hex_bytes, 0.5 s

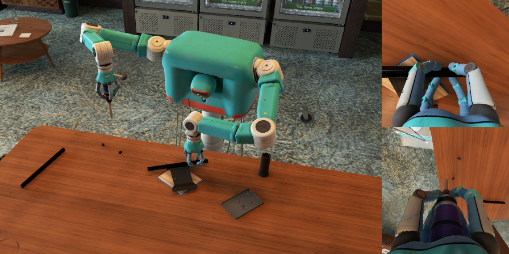R -353 893 1483, 1 100 0, -90 1 -43, 27, tips 0 -18 123, 20 0 122, 0 23 122, -20 0 122. L 24 1127 1311, 2 100 0, 52 -1 85, 23, tips 0 18 123, 19 0 122, 0 -19 123, -19 0 123. Base. Camera 1156, 0 58 81, 100 -1 0

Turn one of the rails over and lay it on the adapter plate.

800800800800800800E6E8008008008008008008008008008008007F3805801804800800800C1A80D8C784989E7C083084074C83A7117C0867800800800
